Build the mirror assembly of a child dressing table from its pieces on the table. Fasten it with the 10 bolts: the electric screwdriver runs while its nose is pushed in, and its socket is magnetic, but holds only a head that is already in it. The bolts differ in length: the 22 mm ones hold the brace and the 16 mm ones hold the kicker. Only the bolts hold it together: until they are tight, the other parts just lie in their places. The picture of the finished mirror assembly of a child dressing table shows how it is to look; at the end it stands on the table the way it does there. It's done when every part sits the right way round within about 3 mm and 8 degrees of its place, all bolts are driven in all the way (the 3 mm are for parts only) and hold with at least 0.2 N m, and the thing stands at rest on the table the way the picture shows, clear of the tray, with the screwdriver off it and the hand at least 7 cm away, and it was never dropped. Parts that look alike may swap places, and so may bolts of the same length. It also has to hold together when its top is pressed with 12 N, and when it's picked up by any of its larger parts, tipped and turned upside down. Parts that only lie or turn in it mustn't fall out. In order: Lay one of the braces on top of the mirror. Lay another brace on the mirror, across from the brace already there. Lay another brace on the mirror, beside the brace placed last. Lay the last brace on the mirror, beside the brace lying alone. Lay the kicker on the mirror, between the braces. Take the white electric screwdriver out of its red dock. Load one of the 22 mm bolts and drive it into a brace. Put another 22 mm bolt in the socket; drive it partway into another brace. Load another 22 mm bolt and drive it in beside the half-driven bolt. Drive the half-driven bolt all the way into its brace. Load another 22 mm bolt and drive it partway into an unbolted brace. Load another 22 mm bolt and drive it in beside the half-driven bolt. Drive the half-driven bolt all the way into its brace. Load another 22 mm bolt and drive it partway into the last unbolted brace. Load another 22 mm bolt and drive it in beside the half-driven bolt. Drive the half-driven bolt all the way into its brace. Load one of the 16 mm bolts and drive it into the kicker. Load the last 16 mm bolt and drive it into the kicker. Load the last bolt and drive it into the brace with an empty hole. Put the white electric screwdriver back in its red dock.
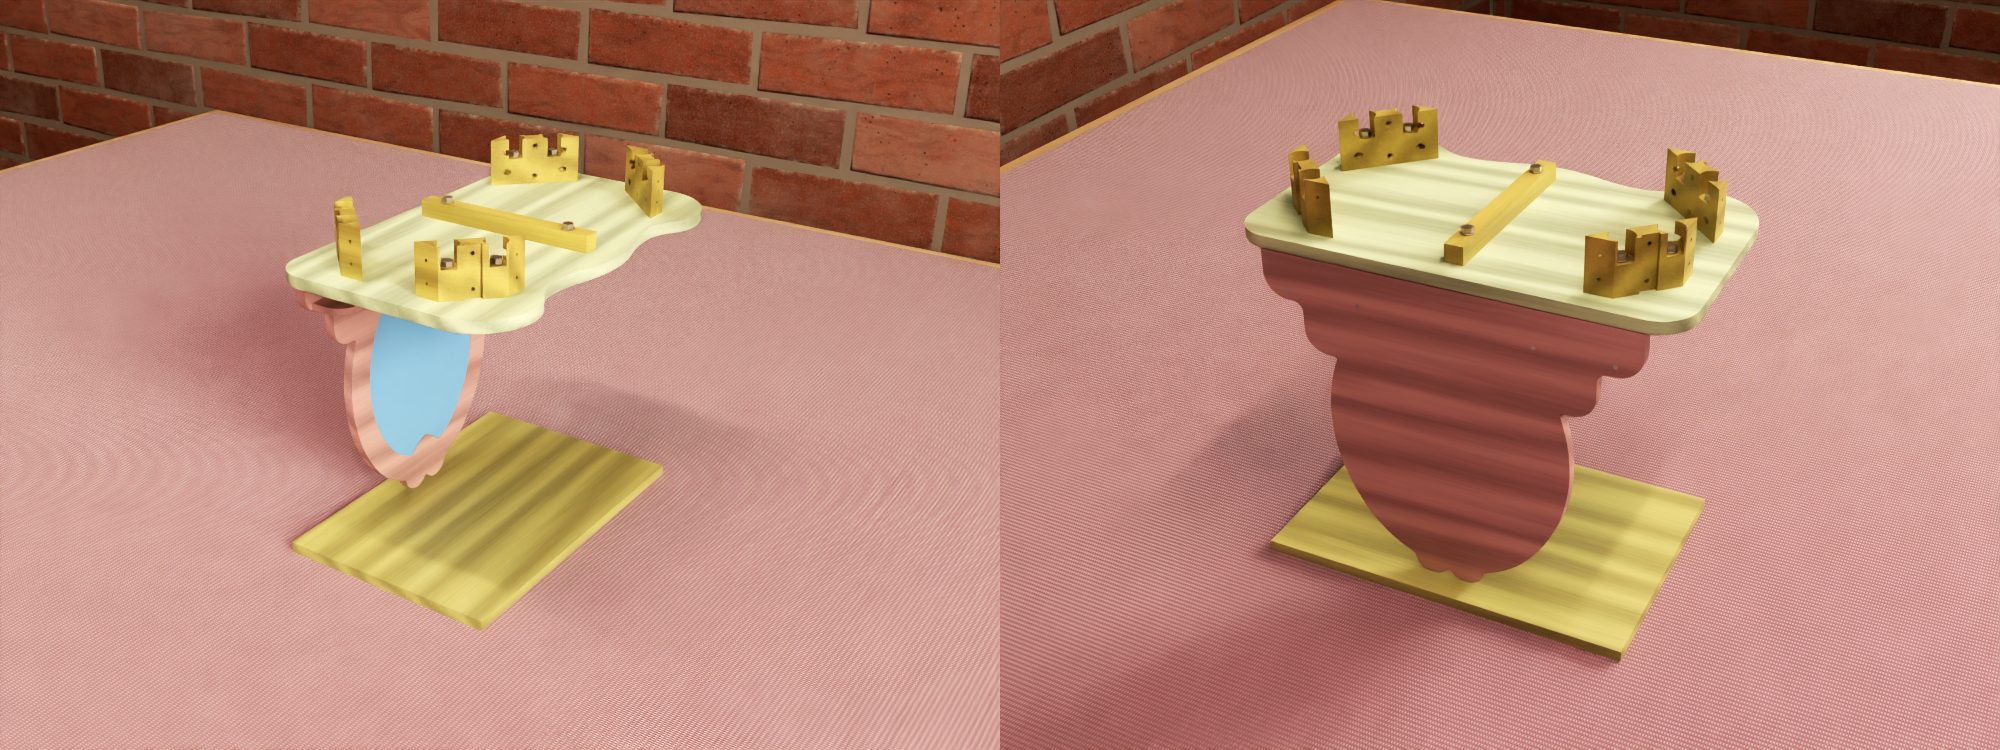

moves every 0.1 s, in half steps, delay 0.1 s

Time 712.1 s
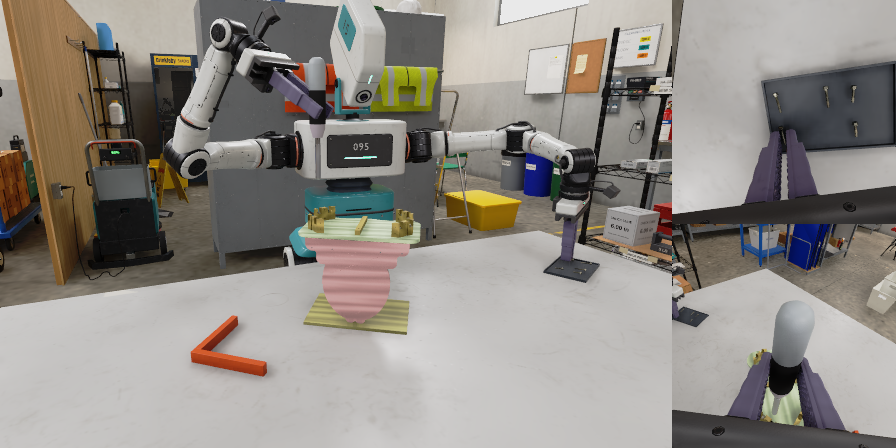C516 R492504459574555462453502412032e409531505 L653601521509599511433514427007e641526589

L498502498498500502500
L495502497495500505500
L496502499491500508500
L498504500490500510500
L500504500490500510500
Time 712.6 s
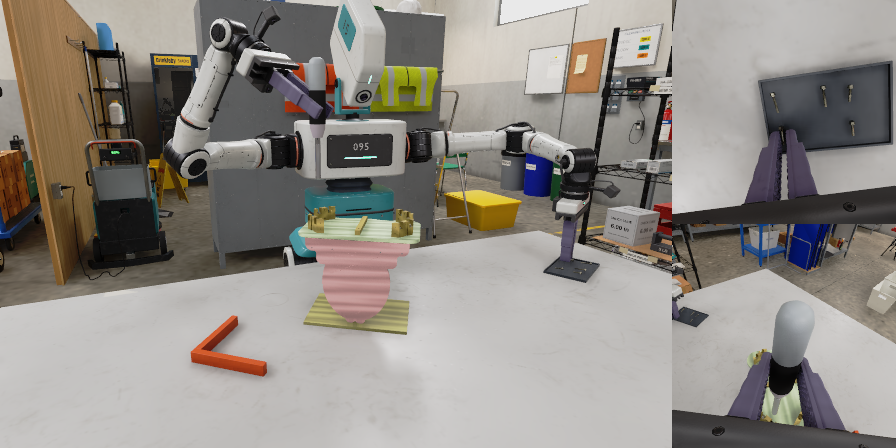C516 R492504459575555462453502412032e409531505 L652601521505600506433508426007e642527591

L500502500489500508500
L500502500
L500502500498500502500
L500502500500500502493
hold
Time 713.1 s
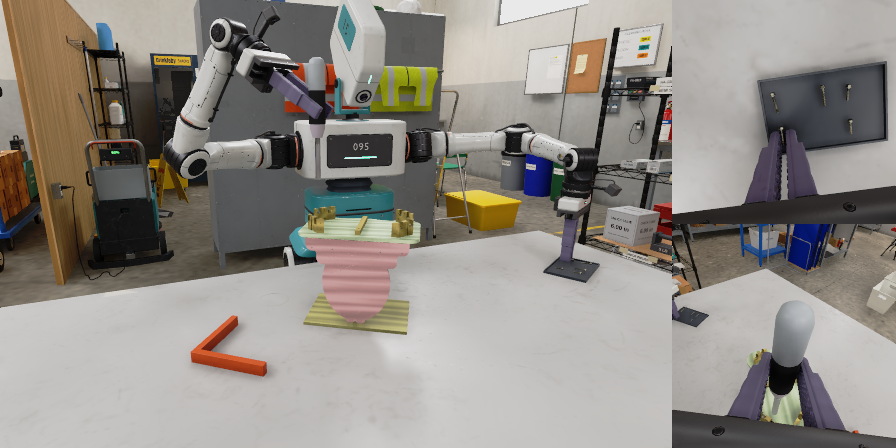C516 R492504459575555462453502412032e409531505 L652602521499600500433500426007e643528595

hold
hold
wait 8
L500498500
L500494500
L498482498
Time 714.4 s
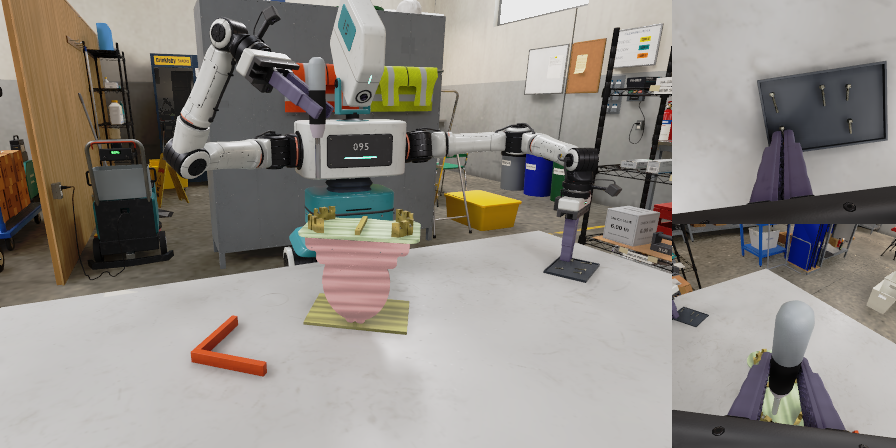C516 R492504459574555462453502412032e409531505 L652601521499600501433500426002e643528595

L493468495496502499500
R500498502 L477458486488510500500
R504498501 L457458478480518502500
R517496505 L436458464468526502500
R532492508 L420462455460534502500
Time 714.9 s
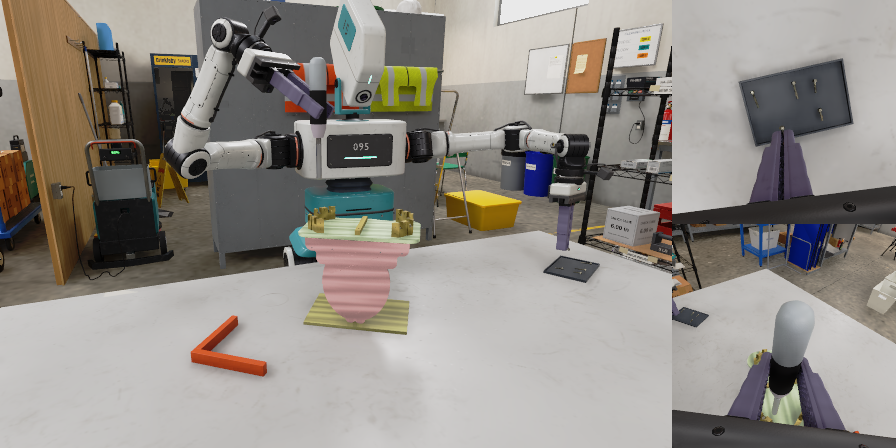C516 R493504460575555462453502412032e409531505 L645592517499599489426491434002e643527599

R553488512 L413462452456538503500
R571488516 L409462451456538505500
R575492518 L407462451454538505500
R569496519 L407460453454538503500e500504531
R564498516500498498500 L405454454454540503500
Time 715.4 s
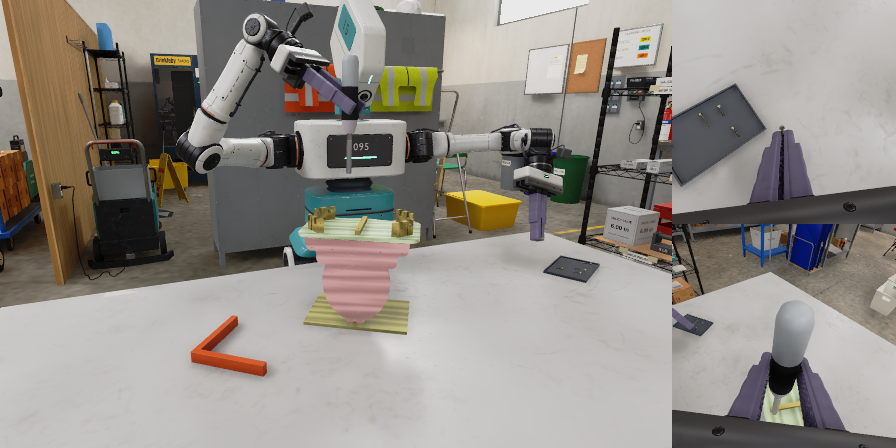C516 R510502463574555462453502412032e418527500 L621581504487586452409470472002e643530610

R562500514 L404454456454540503500
R562502512 L402456456454538505500
R562498514 L400454457454538505500
R560498515 L400454457454538503500
R560498515 L400456459454538503500
